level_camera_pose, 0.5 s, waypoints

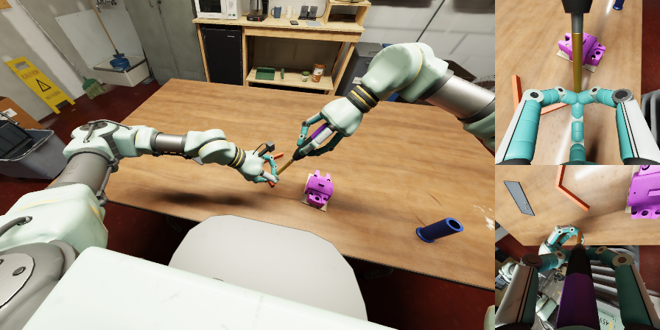R 160 328 325, -55 83 -8, 39 17 -90, 25, tips 0 -19 145, 19 11 145, -17 10 145. L 91 453 317, 76 64 6, 39 -39 -83, 0, tips 0 8 132, 7 -4 132, -7 -4 131. Base. Camera 557, 0 78 63, 100 0 0
R540582331445583492539517410025t500500500i500500500m500500500 L523613329576564506539461417000t500500500i500500500m500500500 B500500500

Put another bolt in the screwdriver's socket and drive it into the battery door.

R540581331445583492532512406010t502522487i467481475m530488480 Lt500499499i498502498m503502498
